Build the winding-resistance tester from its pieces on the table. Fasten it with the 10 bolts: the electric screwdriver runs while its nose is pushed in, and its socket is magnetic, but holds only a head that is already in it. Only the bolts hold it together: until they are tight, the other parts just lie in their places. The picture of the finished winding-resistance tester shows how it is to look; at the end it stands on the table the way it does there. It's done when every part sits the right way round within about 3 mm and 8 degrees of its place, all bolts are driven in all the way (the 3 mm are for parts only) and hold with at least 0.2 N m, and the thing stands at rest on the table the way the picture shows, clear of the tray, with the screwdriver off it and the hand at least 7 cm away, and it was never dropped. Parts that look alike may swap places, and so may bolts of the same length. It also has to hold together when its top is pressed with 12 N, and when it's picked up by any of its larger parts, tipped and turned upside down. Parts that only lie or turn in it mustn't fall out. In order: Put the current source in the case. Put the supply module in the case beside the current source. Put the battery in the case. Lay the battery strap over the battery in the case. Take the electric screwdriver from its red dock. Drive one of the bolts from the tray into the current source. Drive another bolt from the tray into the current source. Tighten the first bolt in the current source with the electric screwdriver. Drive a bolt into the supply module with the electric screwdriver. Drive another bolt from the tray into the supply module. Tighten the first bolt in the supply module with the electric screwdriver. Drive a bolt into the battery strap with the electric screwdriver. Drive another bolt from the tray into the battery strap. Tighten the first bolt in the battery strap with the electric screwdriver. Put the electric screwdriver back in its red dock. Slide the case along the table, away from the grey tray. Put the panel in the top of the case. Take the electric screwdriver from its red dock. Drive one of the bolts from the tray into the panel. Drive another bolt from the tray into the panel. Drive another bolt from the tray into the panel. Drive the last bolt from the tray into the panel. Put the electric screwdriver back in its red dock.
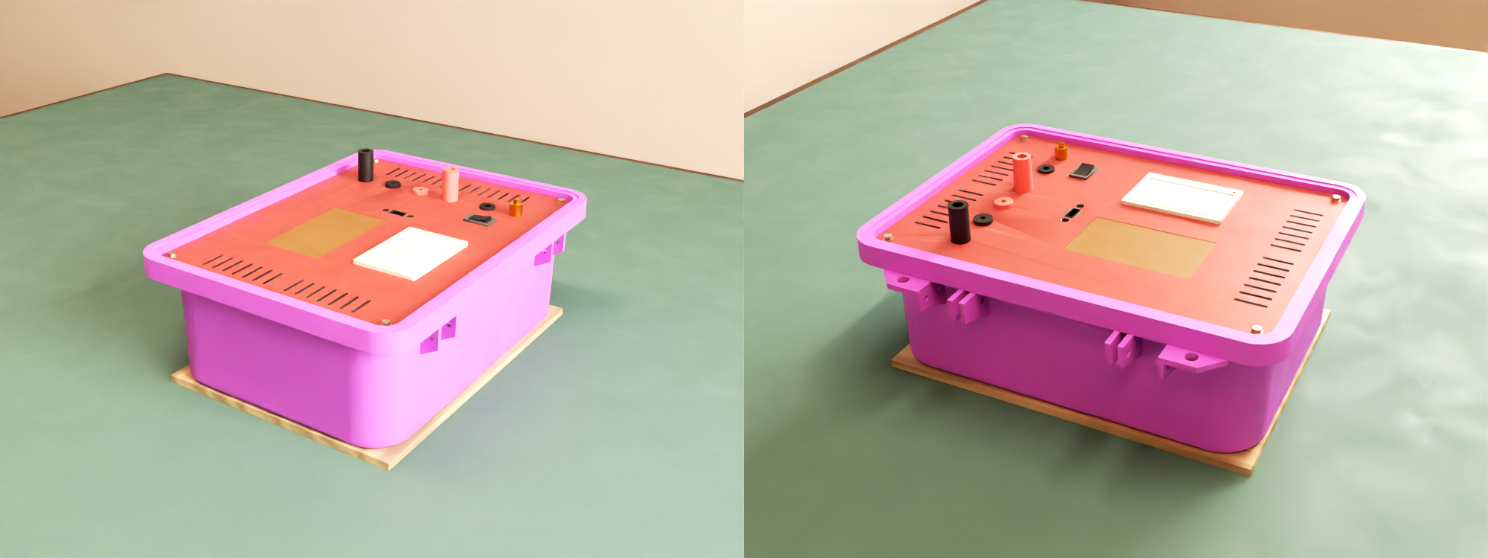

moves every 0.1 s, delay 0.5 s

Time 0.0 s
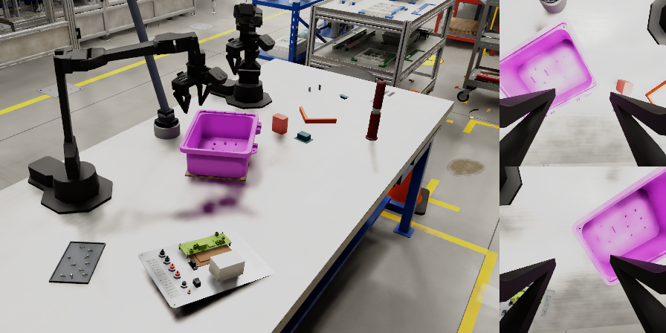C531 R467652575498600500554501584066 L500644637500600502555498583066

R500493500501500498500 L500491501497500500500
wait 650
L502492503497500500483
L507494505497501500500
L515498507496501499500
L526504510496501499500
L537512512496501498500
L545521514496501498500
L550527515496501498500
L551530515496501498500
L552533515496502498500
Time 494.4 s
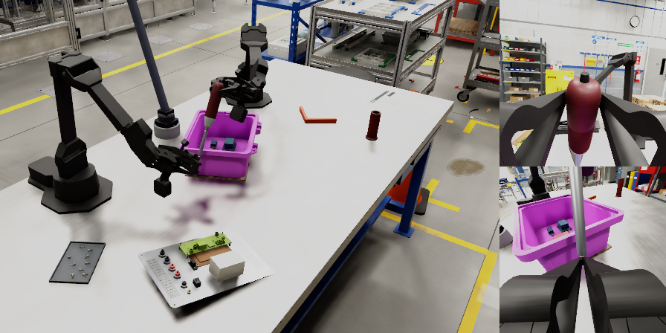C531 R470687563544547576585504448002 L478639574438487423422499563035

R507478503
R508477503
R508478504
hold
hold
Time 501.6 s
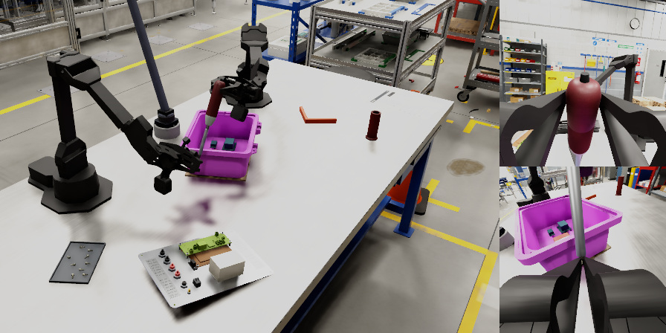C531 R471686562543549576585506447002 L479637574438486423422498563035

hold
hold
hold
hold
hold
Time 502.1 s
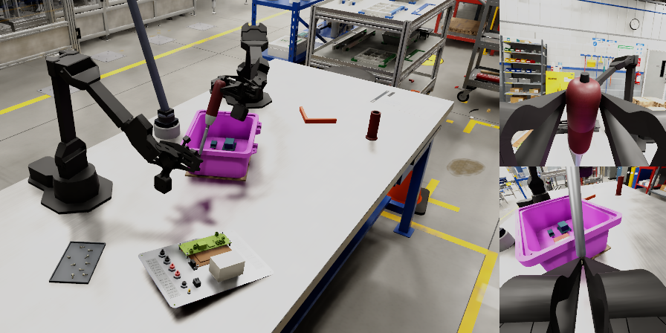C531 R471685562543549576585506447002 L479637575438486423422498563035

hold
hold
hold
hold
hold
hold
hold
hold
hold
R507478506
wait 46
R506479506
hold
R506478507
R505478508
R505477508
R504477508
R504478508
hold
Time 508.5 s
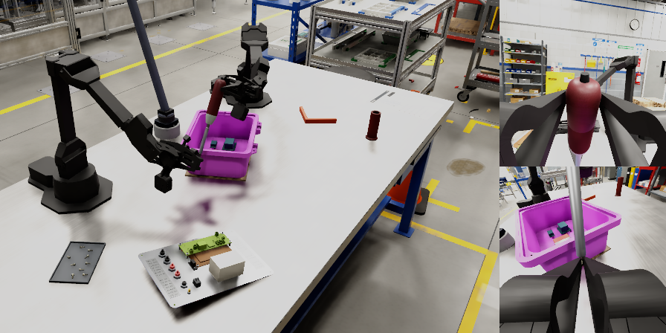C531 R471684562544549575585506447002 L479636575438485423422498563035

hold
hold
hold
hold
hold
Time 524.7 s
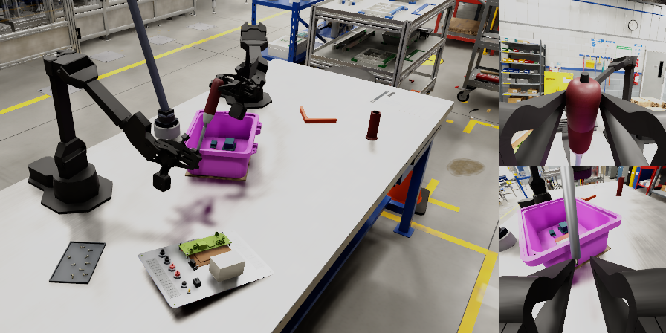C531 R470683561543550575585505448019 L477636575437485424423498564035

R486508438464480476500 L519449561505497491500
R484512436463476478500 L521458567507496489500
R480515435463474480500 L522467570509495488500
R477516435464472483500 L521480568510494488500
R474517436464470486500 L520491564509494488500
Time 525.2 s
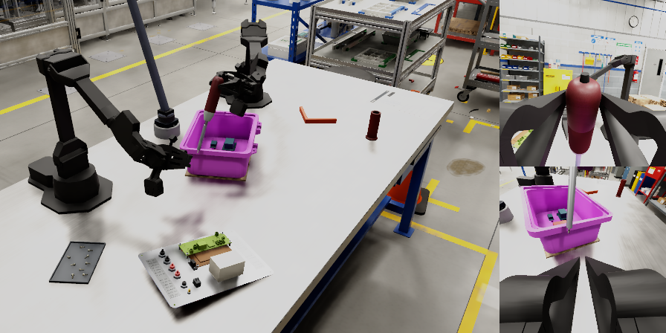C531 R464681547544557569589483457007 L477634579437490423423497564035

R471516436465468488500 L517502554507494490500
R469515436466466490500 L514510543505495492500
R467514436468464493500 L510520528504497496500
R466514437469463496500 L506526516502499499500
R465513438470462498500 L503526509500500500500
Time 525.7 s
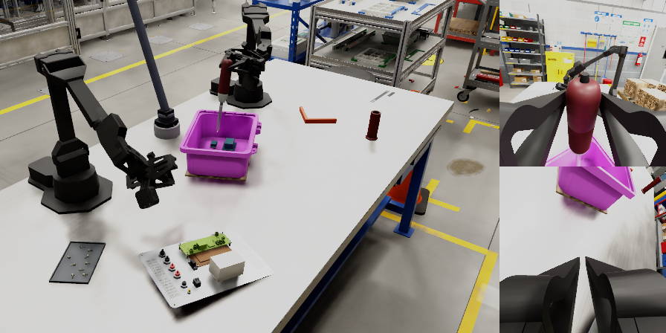C531 R455688525542575551586449506007 L485629600440512421420498560035

R464514439472460500500 L502522505
R463513439474459502500 L501521502
R461513439477458504500 L502518500
R458512440479457506500 L501512500
R456511442481457507500 L501505500498499502500
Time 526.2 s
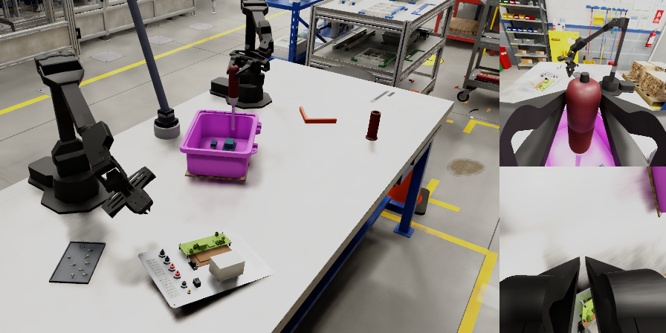C531 R441696502530590532561456566007 L491641615446528421418499557035

R458510447484459508500 L501498500
R462508453486463508500
R470506462490471507500 L501490500498500501500
R479503471492479505500
R488500480495488503500
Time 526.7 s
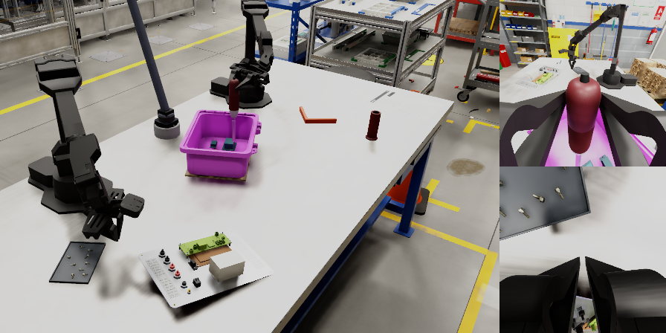C531 R425703482513598514512485598007 L491653616445529422418500557035

L501489499
hold
hold
hold
R501494493
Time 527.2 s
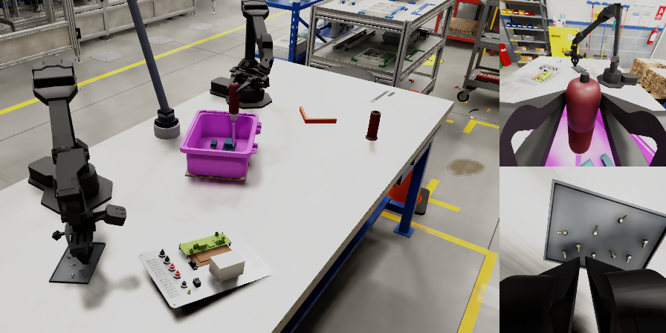C531 R410709468498600502465497594007 L491655616445529422418499557035

hold
hold
hold
hold
hold
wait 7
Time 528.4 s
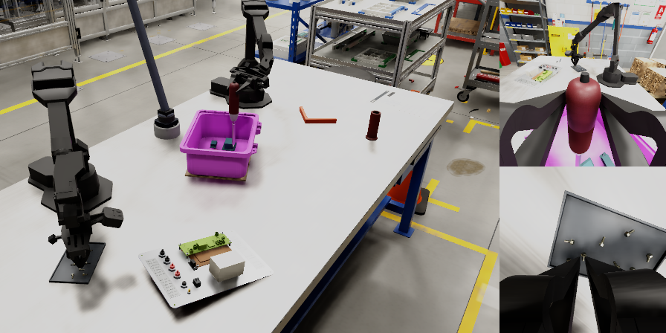C531 R408709466496600501460498592007 L491656616445530422418499557035

hold
hold
hold
hold
hold
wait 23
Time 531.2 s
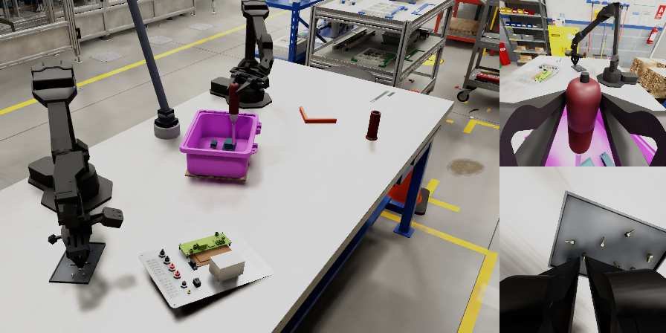C531 R408709466496600501460498592007 L491656616445530422418499557035

hold
hold
hold
hold
hold
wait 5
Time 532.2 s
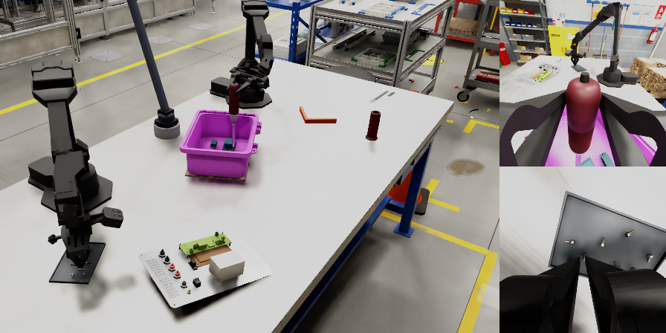C531 R408709466496600501460498592007 L491656616445530422418499557035

hold
hold
hold
hold
hold
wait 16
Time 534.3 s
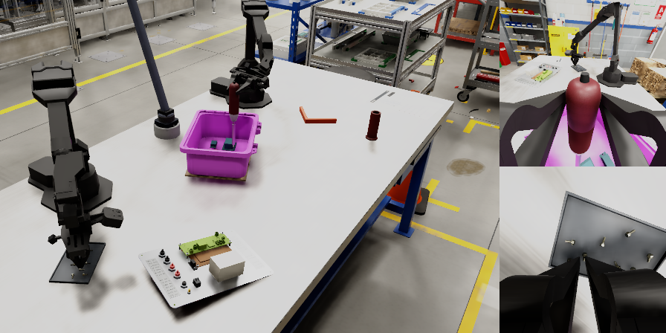C531 R408709466496600501460498592007 L491656616445530422418499557035

hold
hold
hold
hold
hold
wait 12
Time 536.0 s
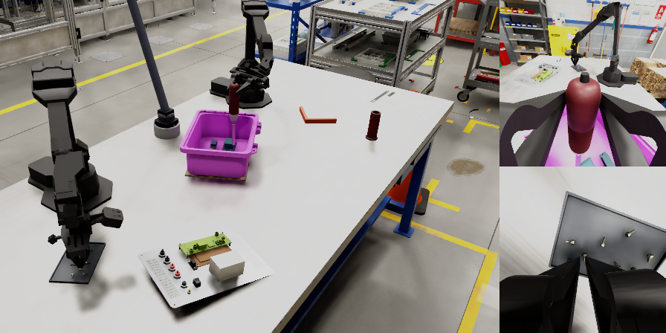C531 R408709466496600501460498592007 L491656616445530422418499557035

hold
hold
hold
hold
hold
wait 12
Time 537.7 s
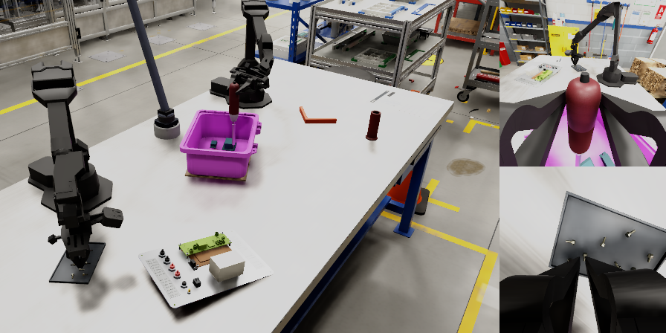C531 R408709466496600501460498592007 L491656616445530422418498557035

hold
hold
hold
hold
hold
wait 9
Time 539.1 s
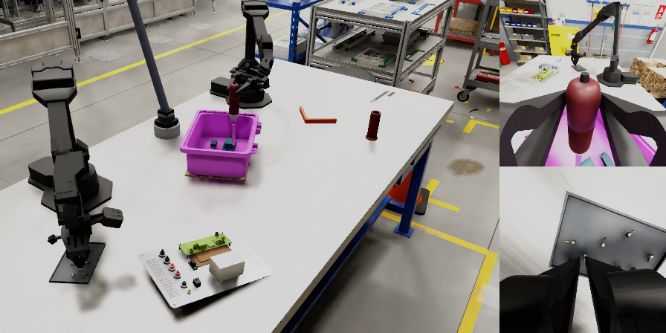C531 R408709465496600501460498592007 L491656616445530422418498557035

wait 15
R501495496
R502498498498504500500
R503500501499509500500
R504502503499513500500
R505504504499513500500
hold
hold
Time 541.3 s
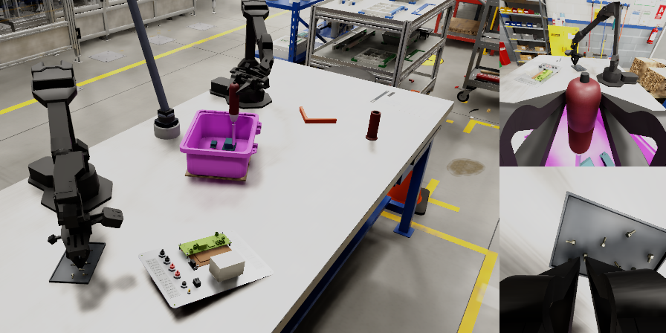C531 R408709465496600501460498592007 L491656616445530422418498557035

hold
R503498500499501499500
hold
hold
hold
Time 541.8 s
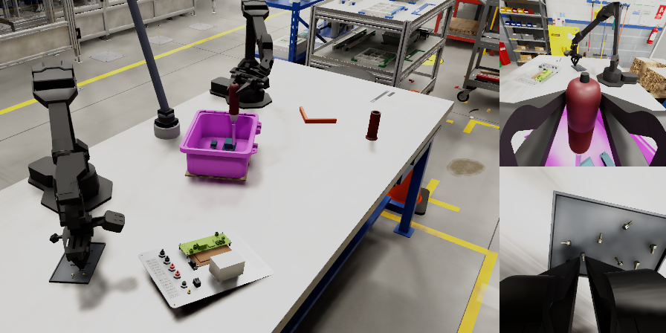C531 R409711466496600500474498597007 L491656616445530422418498557035

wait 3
R502498500
R502500500 L500484499
R502503499 L499482499496500501500
R502505499 L499480499
R502506499 L498478499495500501500
hold
hold
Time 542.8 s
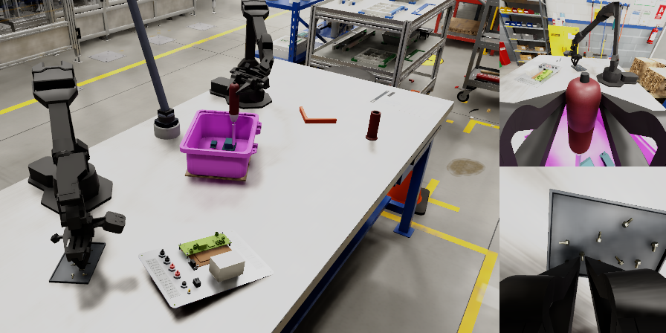C531 R409711466496600500475499597007 L491656616445530422418498557035

hold
hold
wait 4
R502500499499500500493
hold
hold
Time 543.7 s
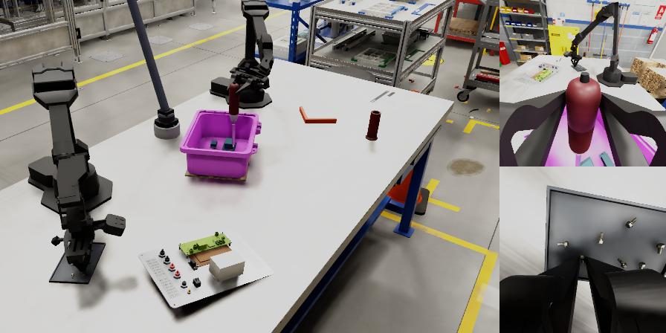C531 R409713466496600500475499597007 L491656616445530422418498557035

hold
R502500498
hold
hold
hold
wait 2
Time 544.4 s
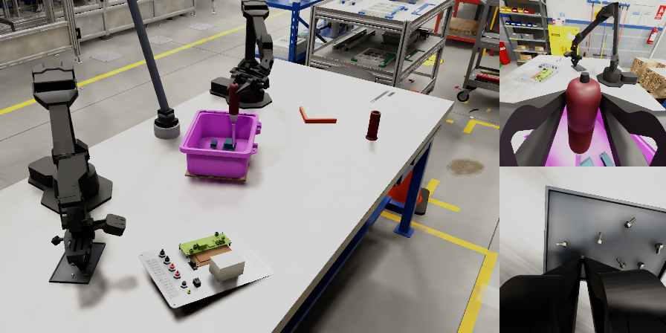C531 R409713467496600500475498597002 L491656616445530422418498557035

hold
hold
hold
hold
hold
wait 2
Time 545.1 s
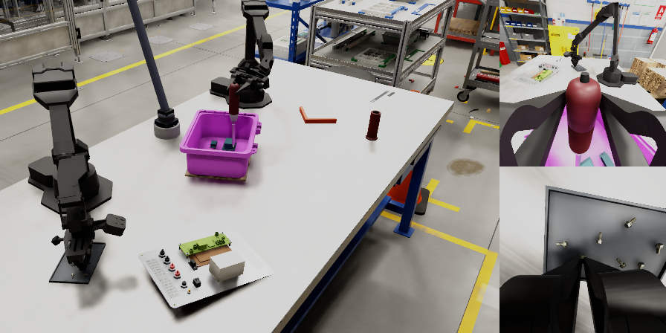C531 R409713467496600500475499597002 L491656616445530422418498557035

hold
hold
hold
hold
hold
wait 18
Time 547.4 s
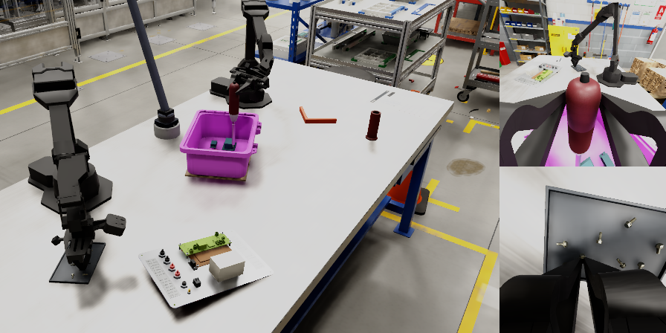C531 R409713467496600500475499597002 L491656616445530422418498557035

hold
hold
hold
hold
hold
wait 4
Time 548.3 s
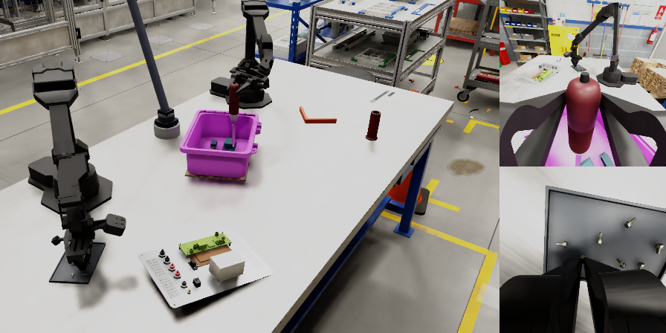C531 R409713467496600500475499597002 L491656616445530422418498557035

hold
hold
hold
hold
hold
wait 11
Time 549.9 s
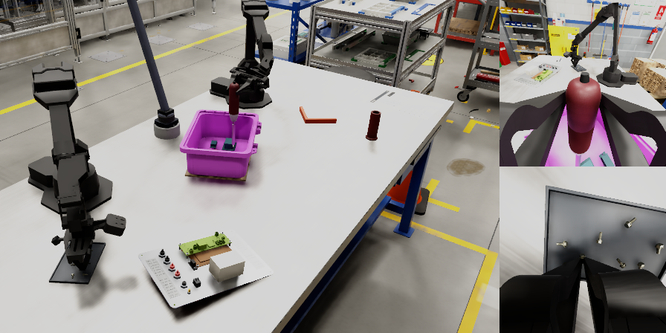C531 R409713467496600500475499597002 L491656616445530422418498557035

hold
hold
hold
hold
hold
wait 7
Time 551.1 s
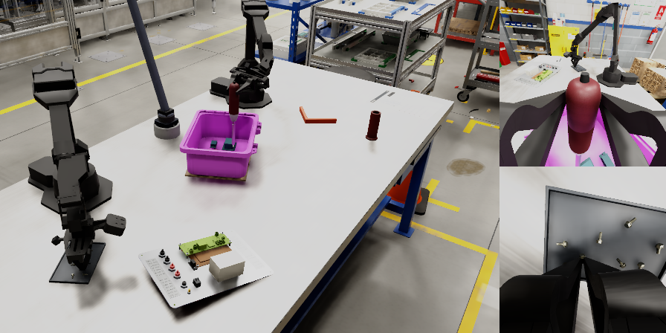C531 R409713467496600500475499597002 L491656616445530422418498557035

hold
hold
hold
hold
hold
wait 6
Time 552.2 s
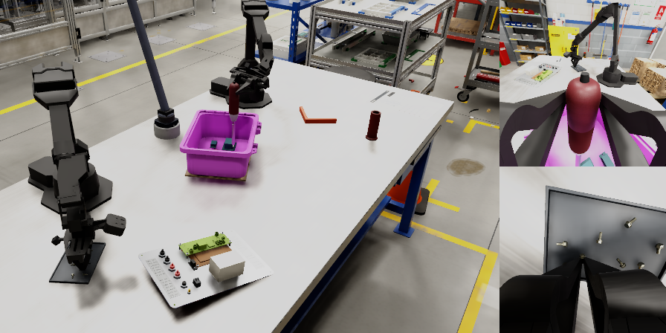C531 R409713467496600500475499597002 L491656616445530422418498557035

hold
hold
hold
hold
hold
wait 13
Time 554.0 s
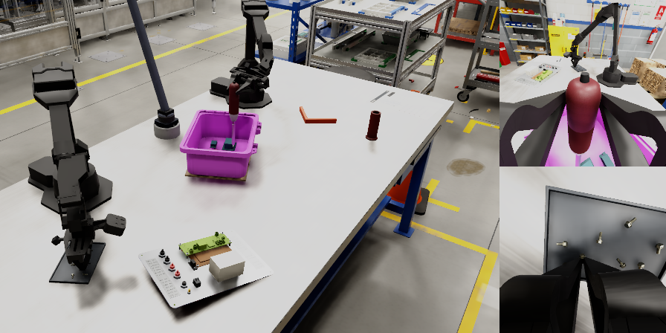C531 R409713467496600500475499597002 L491656616445530422418498557035

hold
hold
hold
hold
hold
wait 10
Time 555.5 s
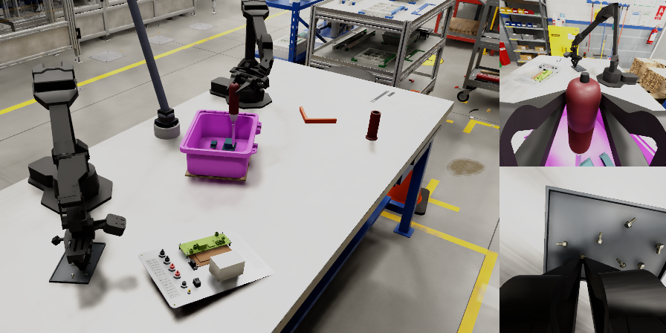C531 R409713467496600500475499597002 L491656616445530422418498557035

hold
hold
hold
hold
hold
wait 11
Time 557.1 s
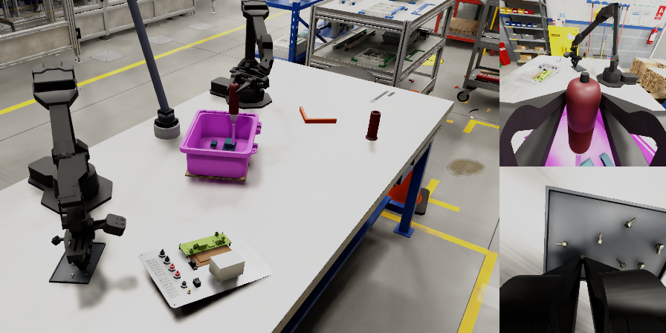C531 R409713467496600500475499597002 L491656616445530422418498557035

hold
hold
hold
hold
hold
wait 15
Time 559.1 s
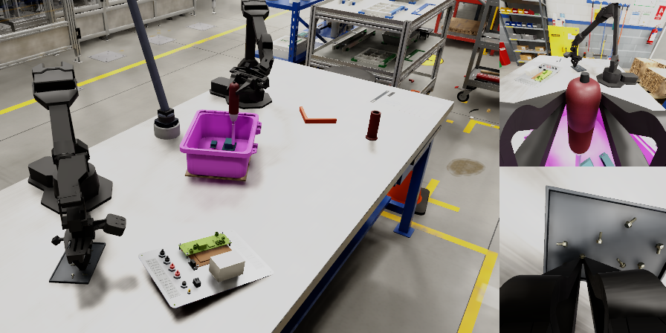C531 R409713467496600500475499597002 L491656616445530422418498557035

hold
hold
hold
hold
hold
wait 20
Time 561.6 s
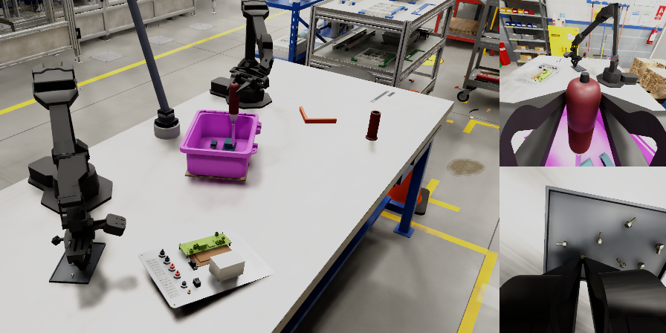C531 R409713467496600500475499597002 L491656616445530422418498557035

hold
hold
hold
hold
hold
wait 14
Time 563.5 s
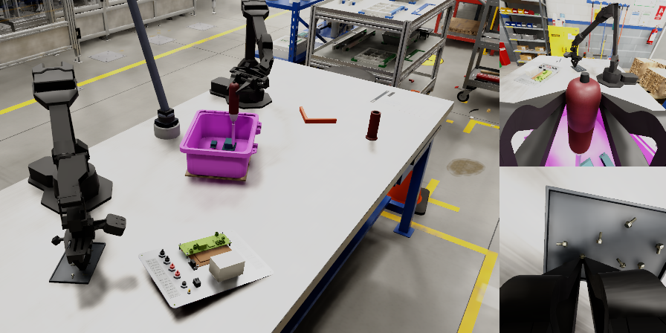C531 R409713467496600500475499597002 L491656616445530422418498557035

hold
hold
hold
hold
hold
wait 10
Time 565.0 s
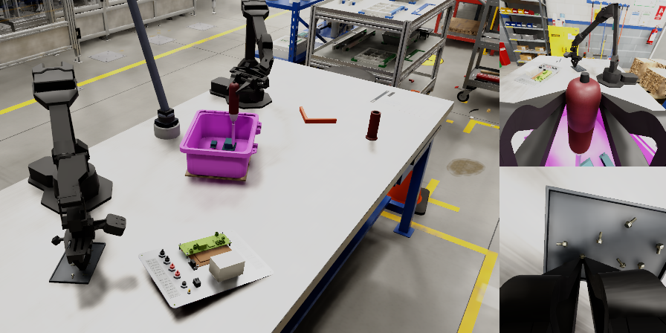C531 R409713467496600500475499597002 L491656616445530422418498557035

hold
hold
hold
hold
hold
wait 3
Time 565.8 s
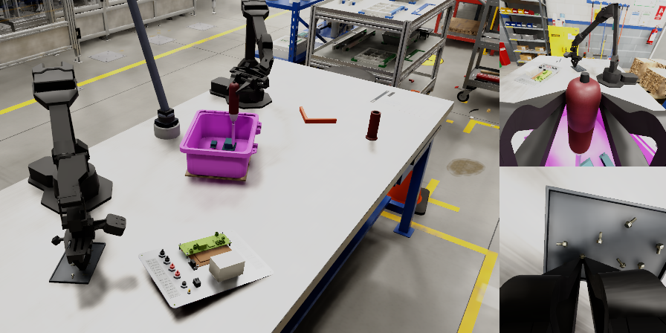C531 R409713467496600500475499597002 L491656616445530422418498557035

hold
hold
hold
hold
hold
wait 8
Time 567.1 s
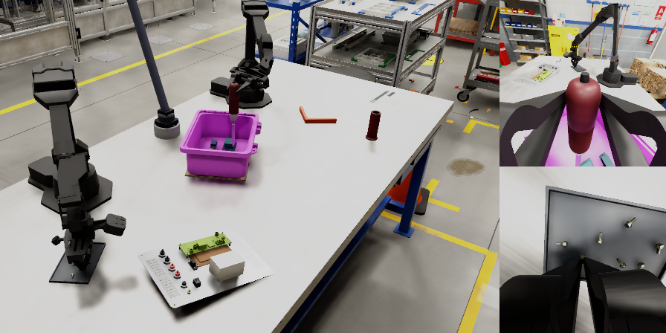C531 R409713467496600500475499597002 L491656616445530422418498557035

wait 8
L500483500
L500487500
L501491500
L502495501
L502496501
hold
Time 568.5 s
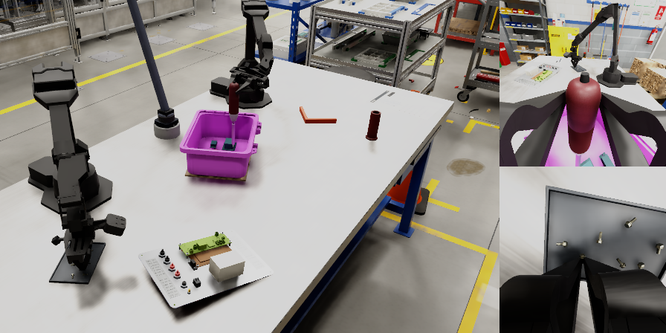C531 R409713467496600500475499597002 L491656616445530422418498557035

L503492500
hold
hold
hold
hold
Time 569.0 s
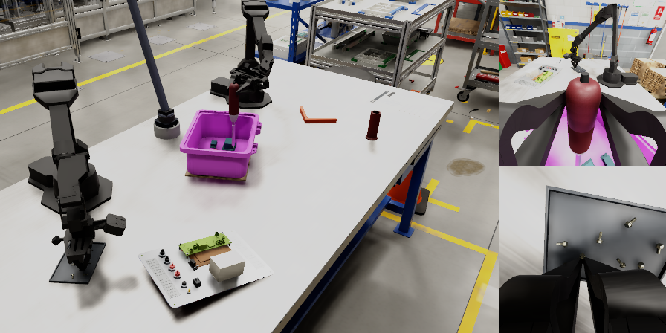C531 R409713467496600500475499597002 L490657616445528422418500558035

hold
hold
hold
hold
hold
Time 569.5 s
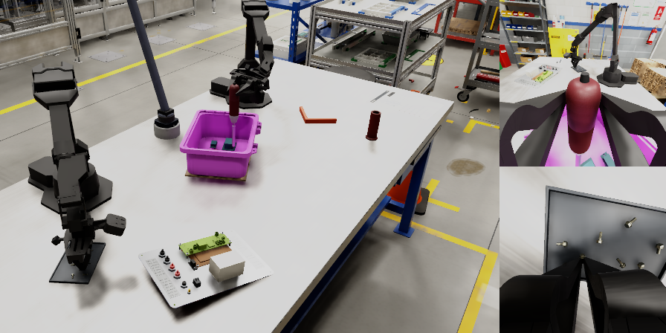C531 R409713467496600500475499597002 L491657617445528422418499558035

hold
hold
hold
hold
hold
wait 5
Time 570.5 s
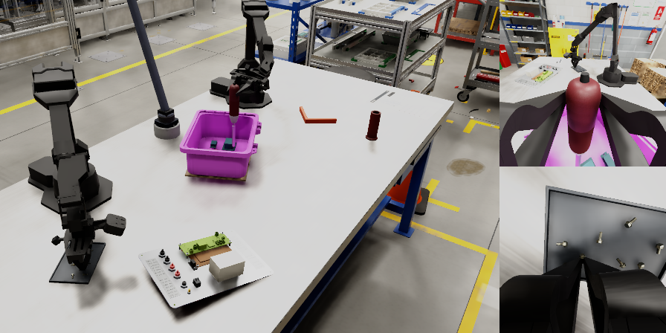C531 R409713467496600500475499597002 L491657617445529422418499558035

hold
hold
hold
hold
hold
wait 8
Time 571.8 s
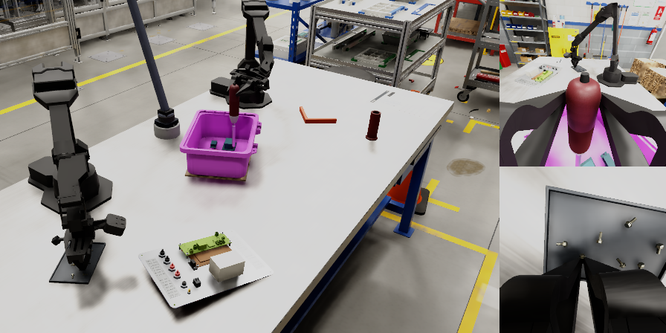C531 R409713467496600500475499597002 L491657617445529422418499558035

hold
hold
hold
hold
hold
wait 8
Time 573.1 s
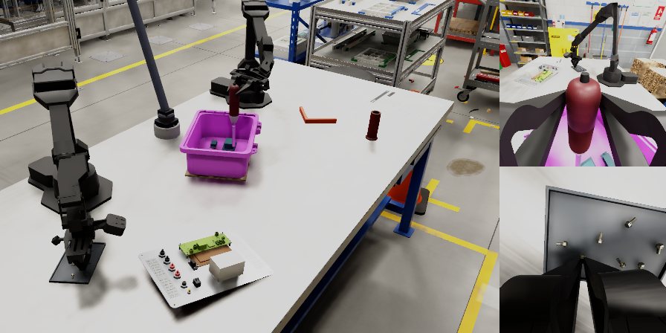C531 R409713467496600500475499597002 L491658617445529422418499558035

hold
hold
hold
hold
hold
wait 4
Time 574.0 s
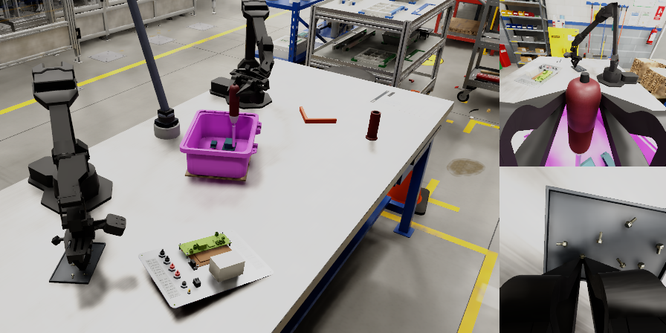C531 R409713467496600500475499597002 L491658617445529422418499558035

hold
hold
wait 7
L502490499
L502493499
L503495499
